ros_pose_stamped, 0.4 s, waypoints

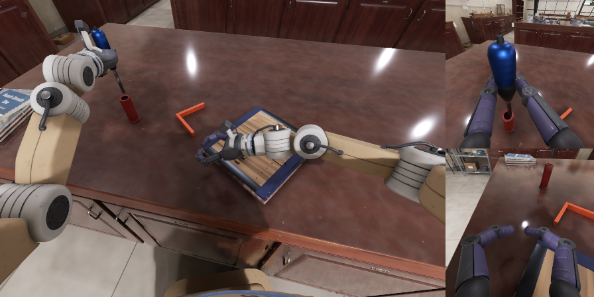R 492 5 89, 39 83 -41, 90 -43 0, 14, tips 0 -16 130, 0 15 131. L 750 227 274, 97 -8 -24, -6 -100 7, 14, tips 0 -9 150, 0 -39 157. Base. Head -8 50. Camera 104 -11 547, 63 -9 -77, -14 -99 0
right_pose: {position: {x: 0.4918, y: 0.0045, z: 0.0887}, orientation: {x: -0.709, y: -0.447, z: -0.460, w: 0.292}}
right_gripper: {position: 0.0143}
right_thumb: {thumb_x: 0.0000, thumb_y: -0.0158, thumb_z: 0.1300}
right_index: {index_x: 0.0000, index_y: 0.0151, index_z: 0.1305}
left_pose: {position: {x: 0.7500, y: 0.2267, z: 0.2736}, orientation: {x: 0.788, y: -0.004, z: 0.614, w: 0.047}}
left_gripper: {position: 0.0142}
left_thumb: {thumb_x: 0.0000, thumb_y: -0.0086, thumb_z: 0.1501}
left_index: {index_x: 0.0000, index_y: -0.0394, index_z: 0.1566}
base: {forward: 0.0000, left: 0.0000, turn_left: 0.000}
head: {pan: -0.141, tilt: 0.874}

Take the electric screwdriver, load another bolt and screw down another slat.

right_pose: {position: {x: 0.4916, y: 0.0051, z: 0.0889}, orientation: {x: -0.708, y: -0.447, z: -0.461, w: 0.293}}
right_gripper: {position: 0.0141}
right_thumb: {thumb_x: 0.0000, thumb_y: -0.0165, thumb_z: 0.1301}
right_index: {index_x: 0.0000, index_y: 0.0145, index_z: 0.1309}
left_pose: {position: {x: 0.7597, y: 0.2372, z: 0.2750}, orientation: {x: 0.788, y: 0.012, z: 0.614, w: 0.036}}
left_gripper: {position: 0.0003}
left_thumb: {thumb_x: 0.0040, thumb_y: -0.0597, thumb_z: 0.1061}
left_index: {index_x: -0.0040, index_y: 0.0264, index_z: 0.1377}
base: {forward: 0.0002, left: 0.0005, turn_left: 0.001}
head: {pan: -0.129, tilt: 0.874}
